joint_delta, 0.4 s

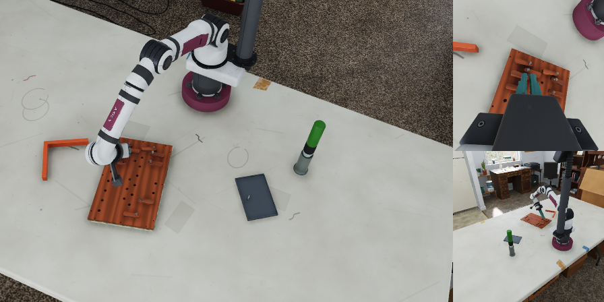R joints 10 64 64 -157 -106 -2, 368 -112 53, -60 -9 -80, -42 88 22, 6. Camera 1062 356 1255, -56 -13 -82, -37 92 11

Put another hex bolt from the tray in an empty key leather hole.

R500505499497506501494
